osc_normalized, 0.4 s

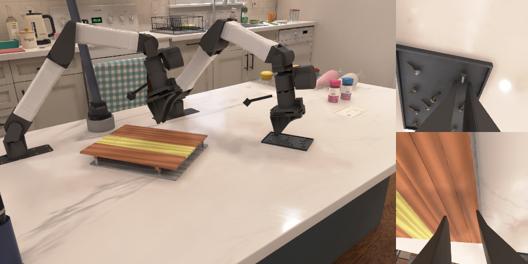R 258 108 837, 45 4 -89, -51 83 -22, 32. L 486 426 778, 17 6 -98, -38 92 -1, 12. Camera 1176 -420 1209, -75 55 -37, 60 80 -3

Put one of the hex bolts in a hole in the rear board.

[0.000, 0.000, 0.000, 0.000, 0.000, 0.000, 0.14, 0.004, 0.006, 0.012, -0.002, 0.006, 0.004, 0.68]
